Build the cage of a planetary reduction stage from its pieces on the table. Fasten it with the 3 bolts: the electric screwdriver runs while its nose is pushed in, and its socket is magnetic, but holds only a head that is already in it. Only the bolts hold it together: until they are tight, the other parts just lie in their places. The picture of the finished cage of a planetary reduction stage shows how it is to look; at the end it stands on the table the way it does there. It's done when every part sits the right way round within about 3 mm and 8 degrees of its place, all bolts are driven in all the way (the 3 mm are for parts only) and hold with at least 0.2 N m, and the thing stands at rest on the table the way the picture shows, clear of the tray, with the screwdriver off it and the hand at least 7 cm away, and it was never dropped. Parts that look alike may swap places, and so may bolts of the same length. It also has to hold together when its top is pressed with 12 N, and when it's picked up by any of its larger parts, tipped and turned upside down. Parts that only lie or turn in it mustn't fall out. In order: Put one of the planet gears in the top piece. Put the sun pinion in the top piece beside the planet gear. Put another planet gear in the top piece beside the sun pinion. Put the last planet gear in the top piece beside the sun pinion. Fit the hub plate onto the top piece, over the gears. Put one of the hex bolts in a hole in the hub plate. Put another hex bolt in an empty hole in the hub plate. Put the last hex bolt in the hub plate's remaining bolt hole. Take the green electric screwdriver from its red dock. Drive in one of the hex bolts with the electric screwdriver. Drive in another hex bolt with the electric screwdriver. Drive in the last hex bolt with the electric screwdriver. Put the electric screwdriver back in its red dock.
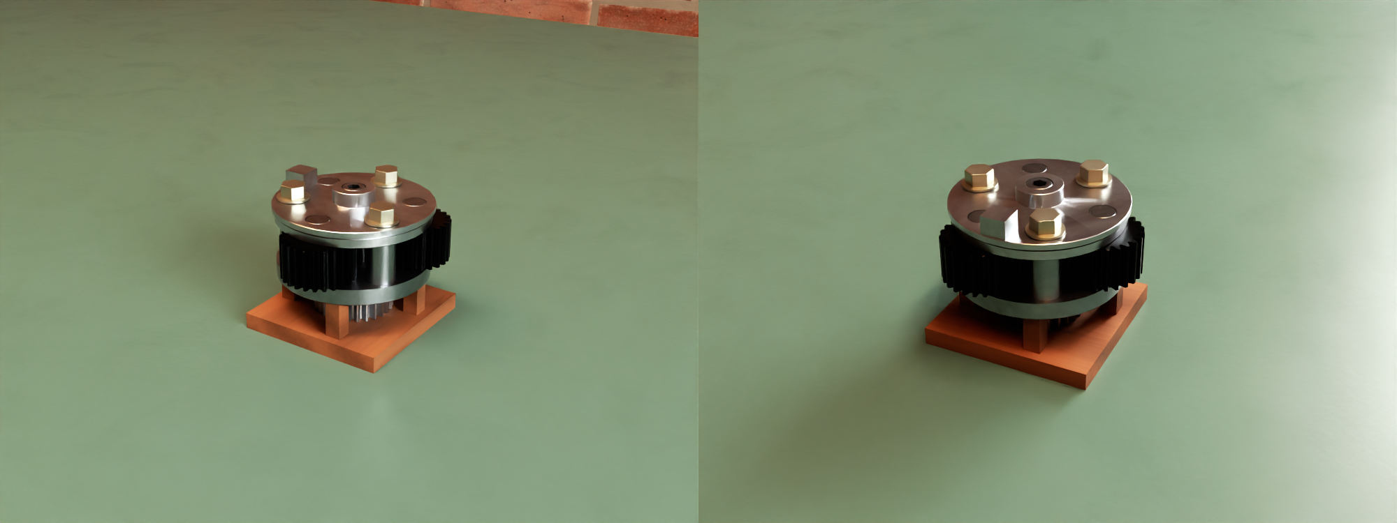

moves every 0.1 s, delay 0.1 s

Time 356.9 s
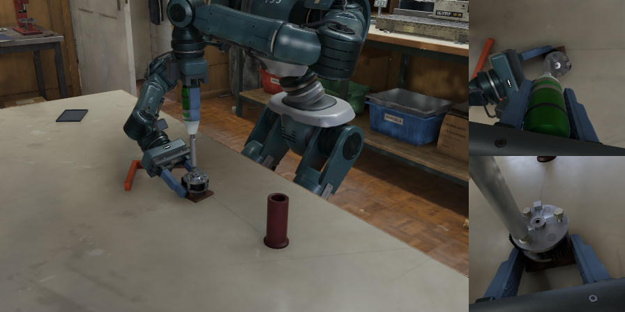C523 R477620486564550441432500427055e447580592 L476578490501600501534501406037e544538461

Re498504501
Le501496500
Re497504501
Le501496500
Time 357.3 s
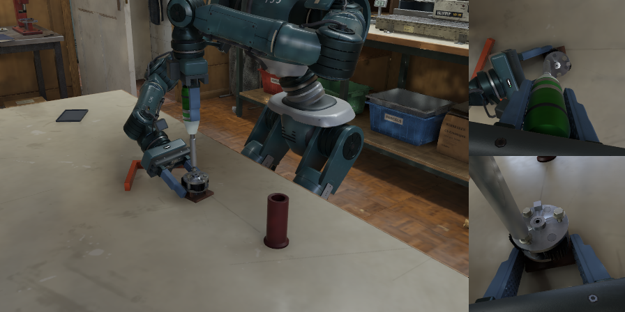C523 R477620486564550441432500427055e447580592 L476578490501600501534501406037e544538461

Re498504501
Le501496500
Re497504501
Le501495500
